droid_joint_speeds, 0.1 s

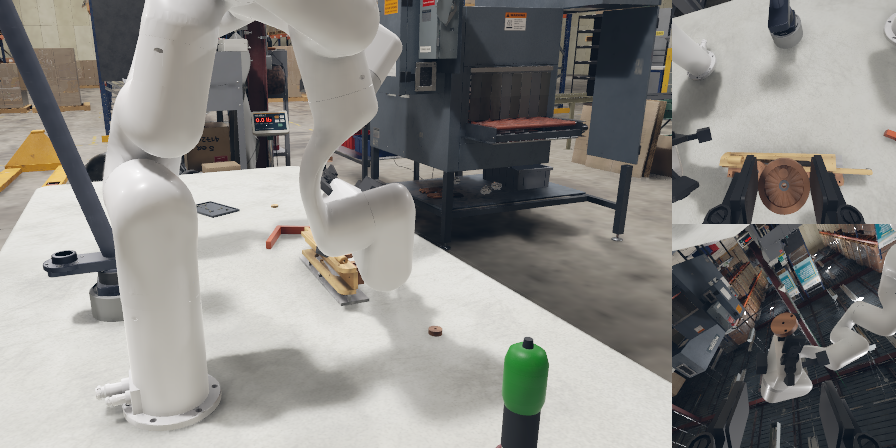R joints 6 15 -8 151 100 104 47, 401 -90 976, 14 96 24, -86 0 51, 57. L joints -5 20 32 93 19 100 -158, 416 69 1023, -64 -22 -74, -2 96 -27, 42. Camera 37 -1019 1201, 34 90 -29, 94 -35 -1

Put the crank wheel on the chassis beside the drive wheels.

[-0.13, -0.51, -0.32, -0.22, -0.80, -0.80, 0.65, 0.42, 0.44, 0.33, 0.04, 0.01, -0.96, -0.34, -0.06, 0.59]
